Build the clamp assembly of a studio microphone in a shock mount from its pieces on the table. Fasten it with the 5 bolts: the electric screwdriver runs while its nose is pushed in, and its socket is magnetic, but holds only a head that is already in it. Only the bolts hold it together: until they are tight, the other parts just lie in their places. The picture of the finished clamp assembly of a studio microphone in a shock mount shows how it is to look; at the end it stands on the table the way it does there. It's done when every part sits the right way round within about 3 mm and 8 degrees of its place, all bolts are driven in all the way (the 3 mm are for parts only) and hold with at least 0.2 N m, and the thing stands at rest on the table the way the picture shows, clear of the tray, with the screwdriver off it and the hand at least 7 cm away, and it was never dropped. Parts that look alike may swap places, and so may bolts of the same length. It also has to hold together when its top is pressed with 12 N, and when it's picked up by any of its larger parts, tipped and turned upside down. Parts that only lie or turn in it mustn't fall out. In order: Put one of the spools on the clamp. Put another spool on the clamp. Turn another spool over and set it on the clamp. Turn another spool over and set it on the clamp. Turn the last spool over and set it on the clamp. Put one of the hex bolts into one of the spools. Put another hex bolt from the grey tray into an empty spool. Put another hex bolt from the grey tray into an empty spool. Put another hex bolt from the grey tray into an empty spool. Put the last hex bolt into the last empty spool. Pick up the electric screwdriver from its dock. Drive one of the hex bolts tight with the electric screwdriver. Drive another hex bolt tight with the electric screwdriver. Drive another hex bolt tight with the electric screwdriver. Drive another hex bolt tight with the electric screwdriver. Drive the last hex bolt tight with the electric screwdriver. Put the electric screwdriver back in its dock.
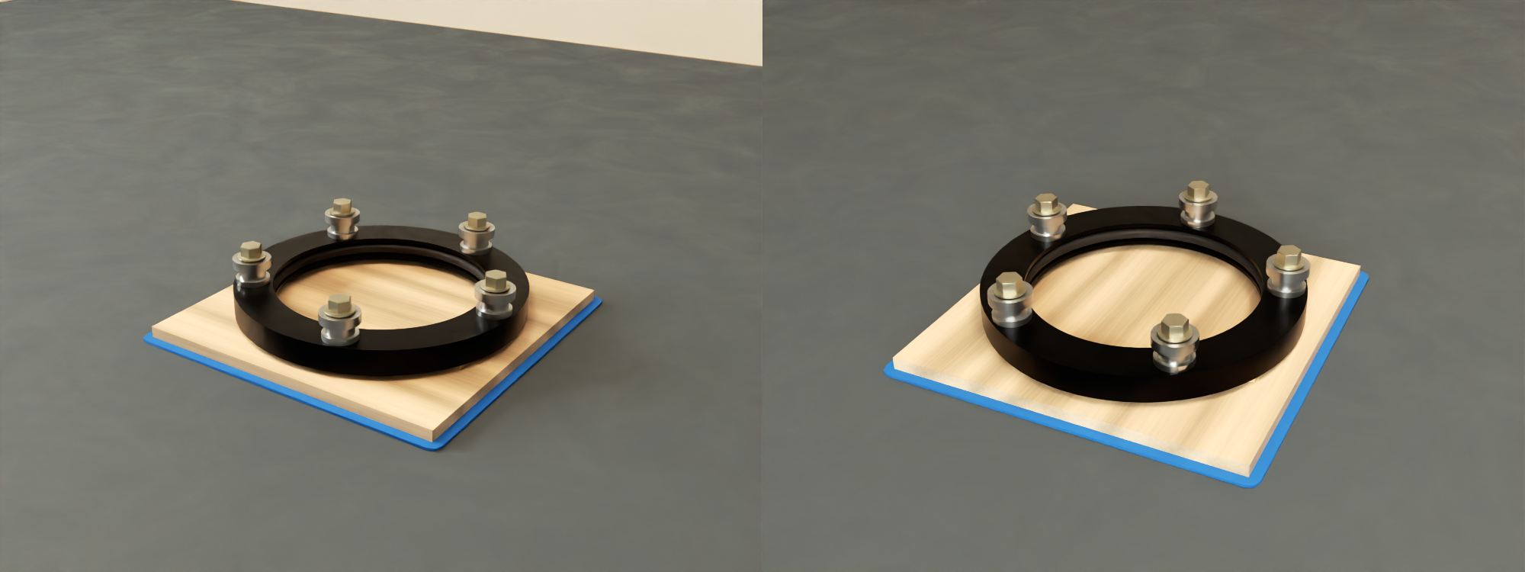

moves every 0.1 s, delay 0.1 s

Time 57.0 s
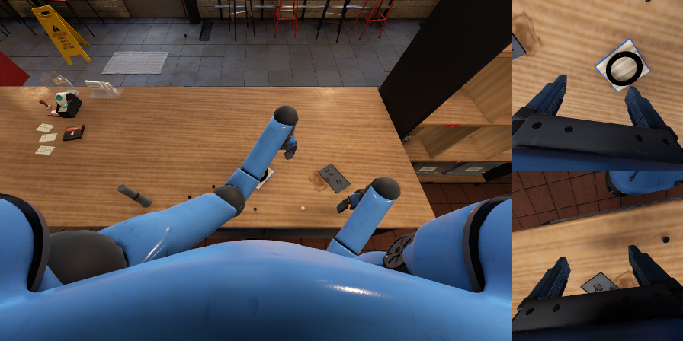C562 R602691302500600500400500500094e555652242 L527669356500600501400500500094e483631292 E500562

Re503527504 L500504500e504521505
Re502517503 L500501500
hold
hold
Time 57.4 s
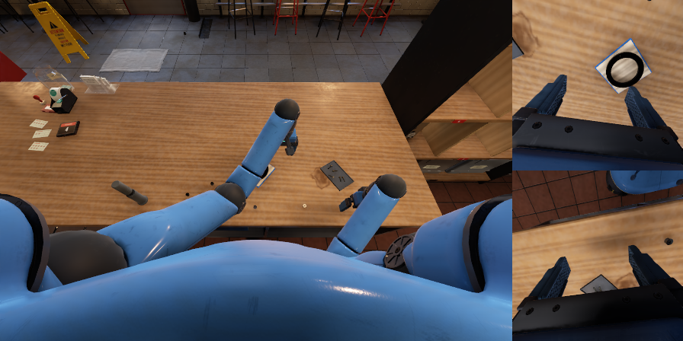C562 R602685302500600501400500500094e555652243 L527663356500600501400500500094e483630294 E500562

hold
hold
hold
hold
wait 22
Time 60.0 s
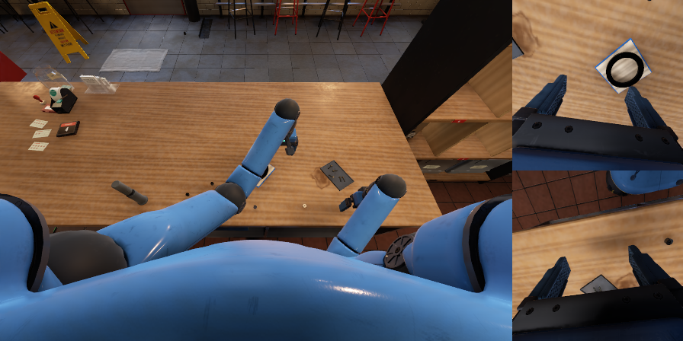C562 R602685302500600501400500500094e555652243 L527663356500600501400500500094e483630294 E500562

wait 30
R499500500500500500460 L500500500500500500460
R496501504501500500460 L495501500500500500460
R491503510501500499460 L487504500501500500460
R483505519505500497500 L475507500502500499460
R474508527509500495500 L465509499503500498460
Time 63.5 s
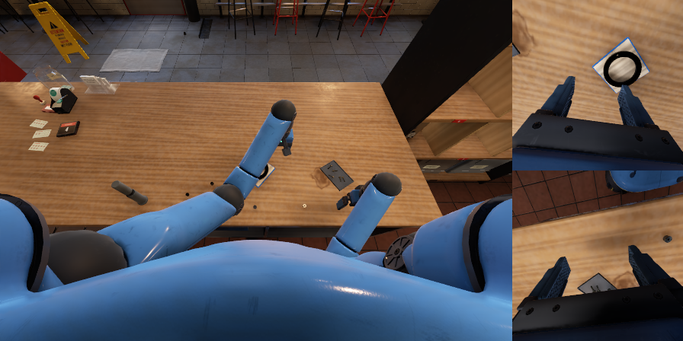C562 R598687307503600504400503500080e554652241 L521665356501600502400501500056e479633292 E500562

R464509529509500496460 L457511498505500497472
R457510526507500499462 L452513499507500497500
R453511516505500502500 L451515499508500497500
R450513503502499503500 L451516500507500498500
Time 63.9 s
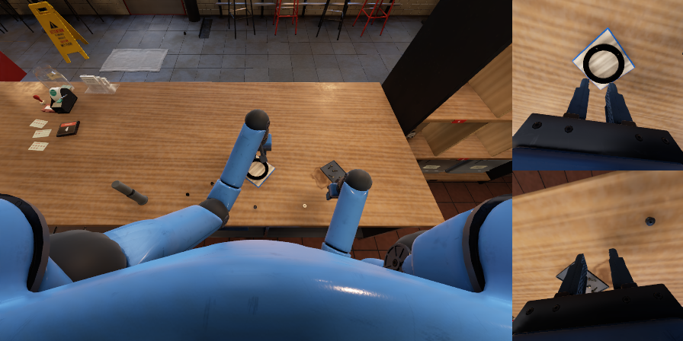C562 R581691317505599514400505501028e554652236 L502671355506599512400506500028e467643282 E500562

R452515493497499504500 L451515500505500500500
R456518487493500504500 L451514500503500501500
R468521488491500503500 L451514497502500502500
R480523491492500502500 L451515494501499502500
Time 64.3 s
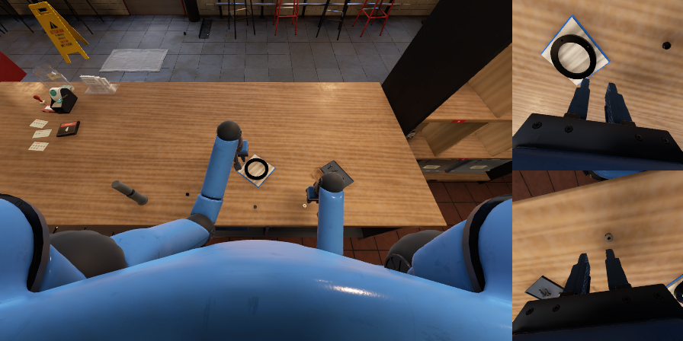C562 R563699314501600506400501500028e556651232 L480677355505598518400505501028e457648273 E500562

R490520496494500501500 L452515489500499503500
R496515498497500501500 L452514485
R499507499 L453514480501500503500
R500502499 L455515477
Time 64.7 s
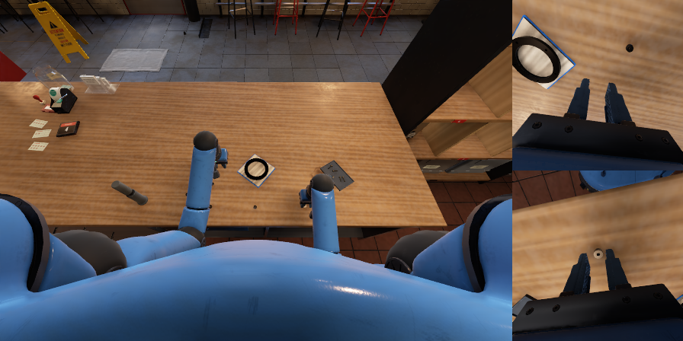C562 R560706312500600500400500500028e556652233 L458684349502598518400502500028e451651262 E500562

L456514475499500503500
L456514474496500503500
L456515475494499502500
L456516474492499501500
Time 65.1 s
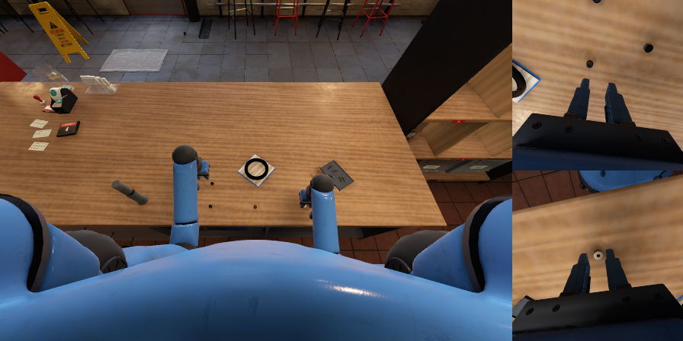C562 R560706312500600500400500500028e556652233 L439690338499599514400499500028e448652253 E500562

L459518475491500500500
L463520478492500500500
L472522484494500500500
L483523490496500500500
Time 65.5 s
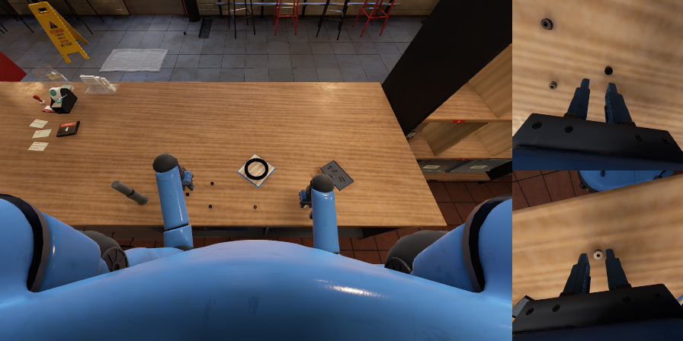C562 R560706312500600500400500500028e556652233 L423699328500600503400500500028e447652252 E500562

L491520495
L497514498499500500500
L500508500
hold
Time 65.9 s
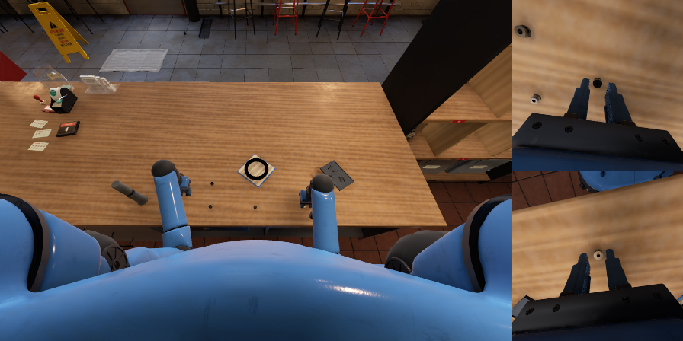C562 R560706312500600500400500500028e556652233 L421706327501600500400501500028e447652252 E500562

hold
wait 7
L500501499
L500504499
L500507500
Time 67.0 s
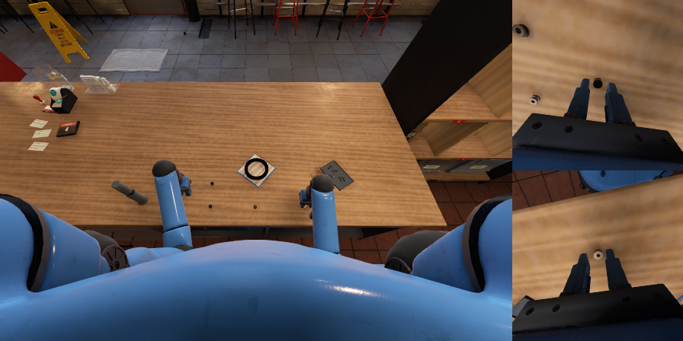C562 R560706312500600500400500500028e556652233 L421706327500600500400500500028e447652252 E500562

L500509500
L500509500
L500507500
L500504500
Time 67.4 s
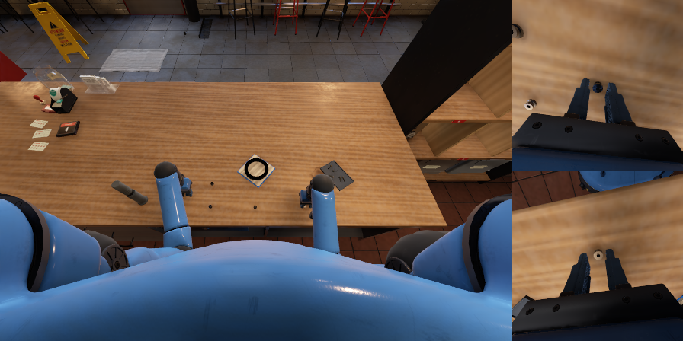C562 R560706312500600500400500500028e556652233 L421710327500600500400500500028e447652252 E500562

hold
hold
L500500500500500500482
hold
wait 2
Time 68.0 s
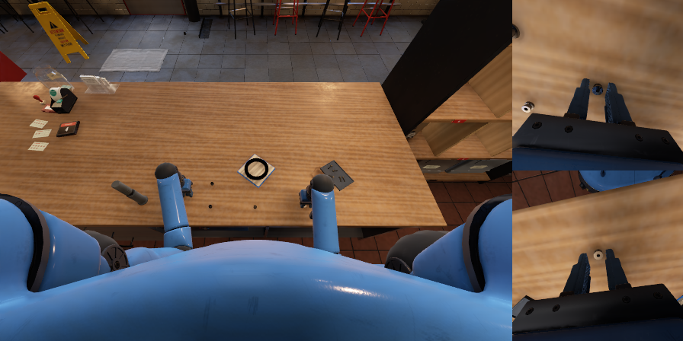C562 R560706312500600500400500500028e556652233 L421711327500600500400500500028e447652252 E500562

hold
hold
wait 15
L500495500
L500488499
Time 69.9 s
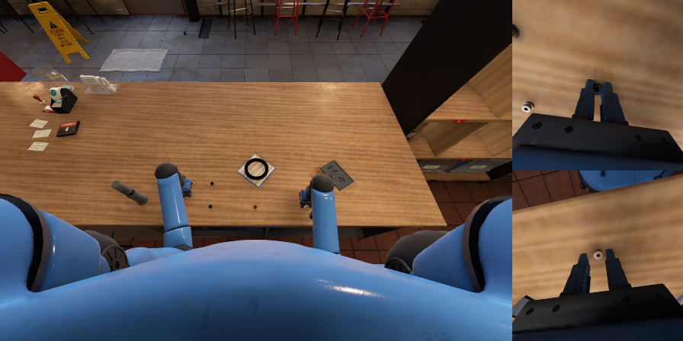C562 R560706312500600500400500500028e556652233 L421711327500600500400500500015e447652252 E500562

L504479502
L512471507
L524472514
L537481521
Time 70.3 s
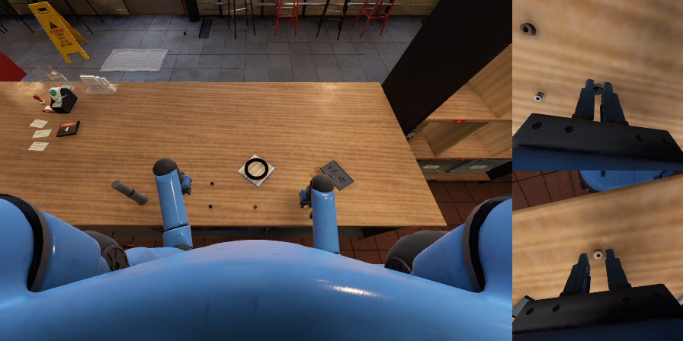C562 R560706312500600500400500500028e556652233 L424701329500600501400500500015e447652254 E500562

L545490525
L547496526500500500500
L547500526
L548500526
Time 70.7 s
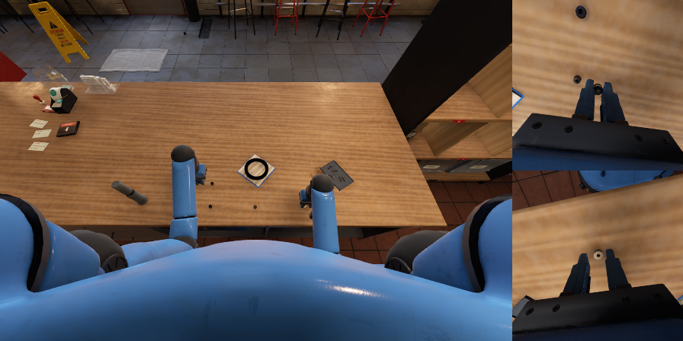C562 R560706312500600500400500500028e556652233 L444697340499600500400499500015e449651262 E500562

L548500526
L547500526
L548500526
L548500526
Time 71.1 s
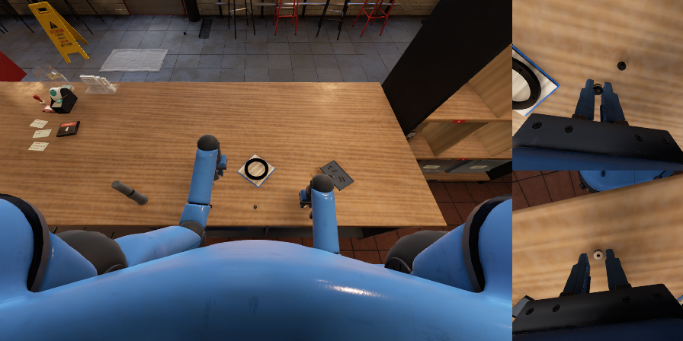C562 R560706312500600500400500500028e556652233 L465697351500600500400500500015e454647275 E500562

L547501525
L544502525
L537506521
L528512516
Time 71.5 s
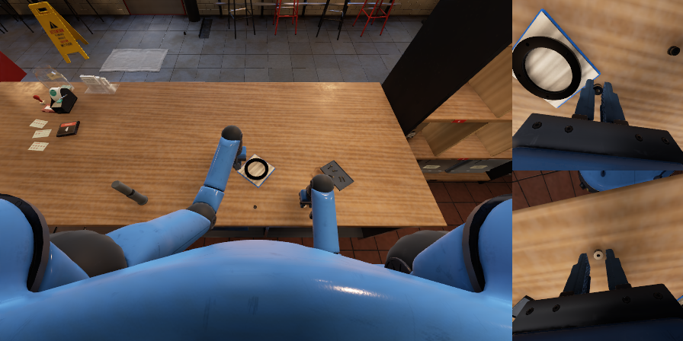C562 R560706312500600500400500500028e556652233 L485698362500600500400500500015e462641287 E500562

L517514511
L507513505
L501509501
L500504500
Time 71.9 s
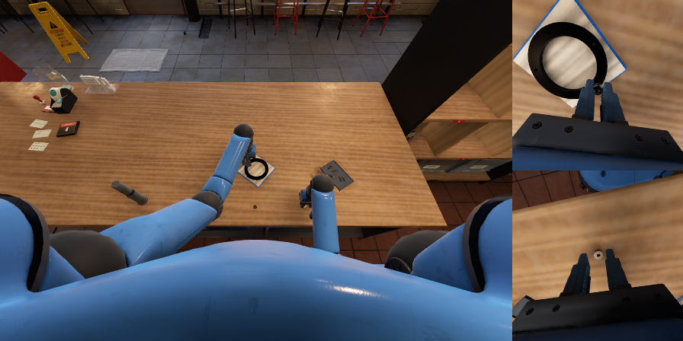C562 R560706312500600500400500500028e556652233 L491704366500600500400500500015e465638291 E500562

hold
hold
hold
hold
hold
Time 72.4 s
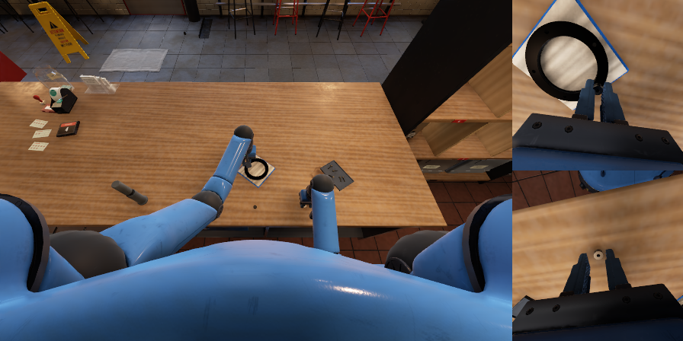C562 R560706312500600500400500500028e556652233 L491704366500600500400500500015e465638291 E500562

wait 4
L500500500
L500502500
L500503501
L500504501
L500503500
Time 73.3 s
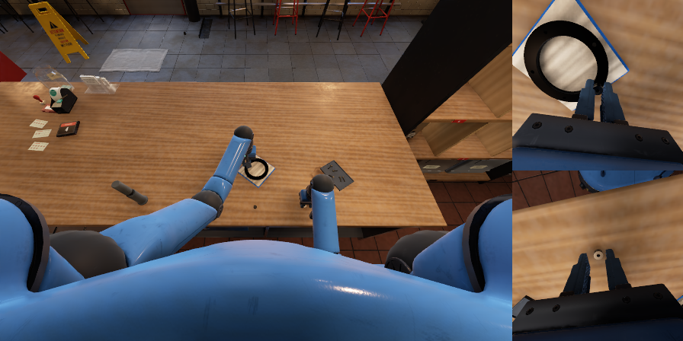C562 R560706312500600500400500500028e556652233 L491705366500600501400500500015e465638291 E500562

L500502499
hold
hold
L500500500
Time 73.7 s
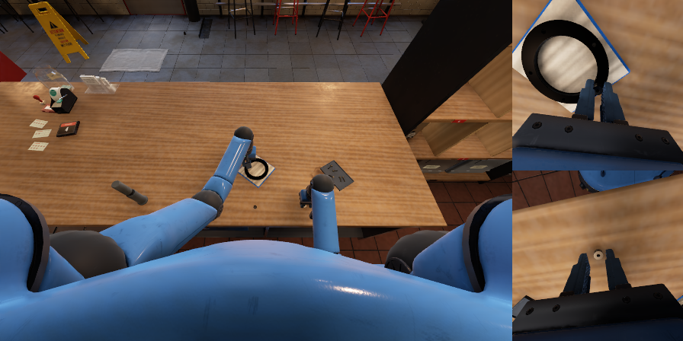C562 R560706312500600500400500500028e556652233 L491706366500600500400500500015e465638291 E500562

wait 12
L500500500500500500514
L500500500500500500511
hold
hold
hold
hold
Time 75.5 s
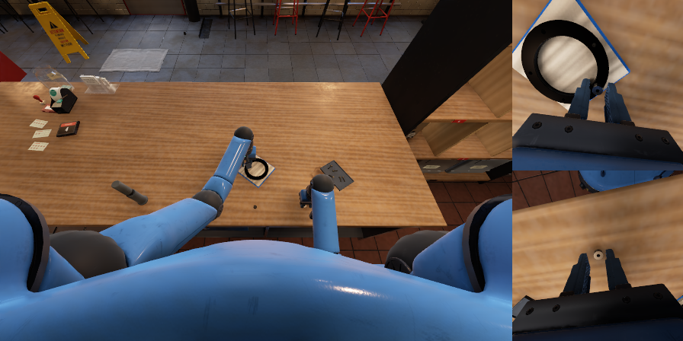C562 R560706312500600500400500500028e556652233 L491706366500600500400500500026e465638291 E500562

R500501500 L500496500
R499504500 L500490500
R499507500 L501484493
R500509501 L503479481500500500505
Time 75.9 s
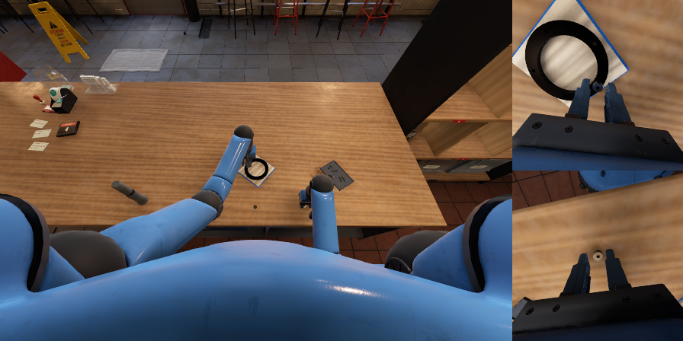C562 R560708312500600500400500500028e556652233 L491702365500600501400500500026e465639290 E500562

R500508500 L506481468
R499506500 L509488456
R499503500500500500482 L510495449
R500501500 L511499447499500500497
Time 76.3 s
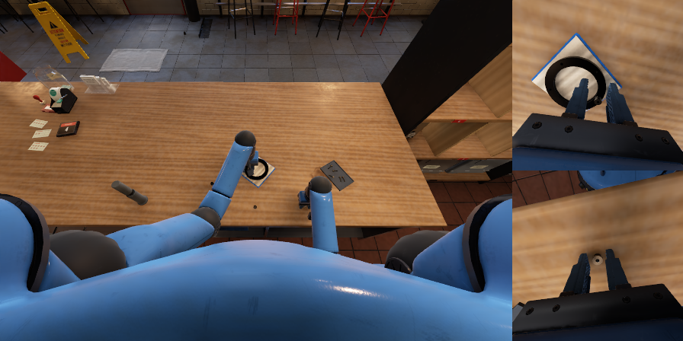C562 R559711313500600500400500500028e556652233 L495696348500600501400500500031e462646275 E500562

L511501448
L511501448
L510503449
L509507452
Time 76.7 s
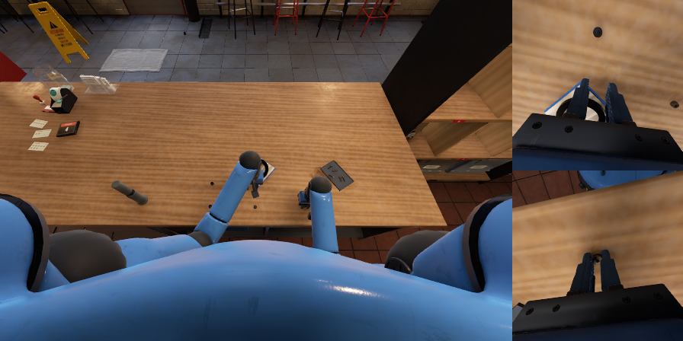C562 R559711313500600500400500500015e556652233 L499697325500600501400500500028e457651258 E500562

L508512460
L505517472
L503519484
L502516493
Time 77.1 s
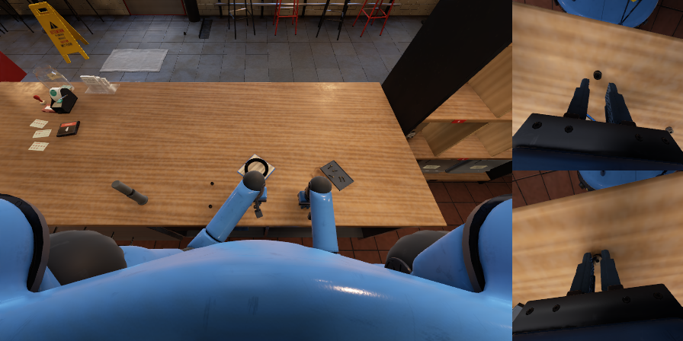C562 R560711313500600500400500500015e556652233 L502703312500600501400500500028e453652250 E500562

L500510498
L500504500500500500500
hold
hold
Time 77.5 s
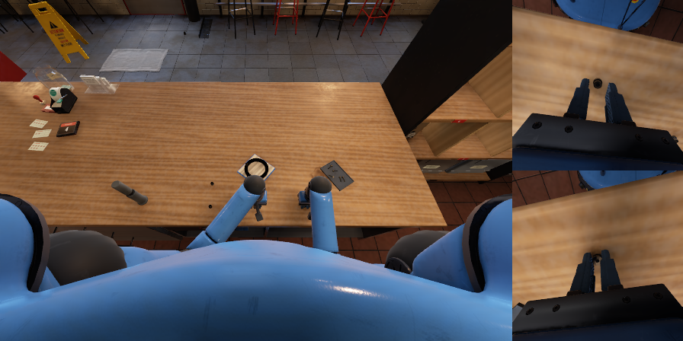C562 R559711313500600500400500500015e556652233 L502706312500600500400500500028e452652249 E500562

hold
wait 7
R500497500
R500491500
R498482503
